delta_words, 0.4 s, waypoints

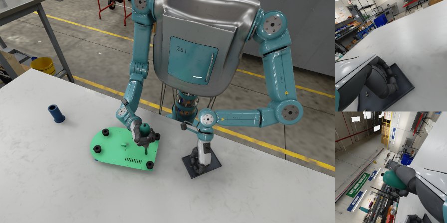R 8 519 329, 87 -44 -20, -19 6 -98, 0, tips 66 96 78, 21 34 83, 5 29 65. L 159 726 306, -26 96 -9, -31 0 95, 1, tips 18 -35 107, 19 -59 108, 6 -43 74. Base. Camera 1490, 5 77 64, 100 -7 0

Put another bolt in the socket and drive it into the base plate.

R down 2 away 1 tipaway 0t499500503i501500487m501505492 L left 4 down 6 near 2 open 1t500500500i500500500m500500500 B500500500
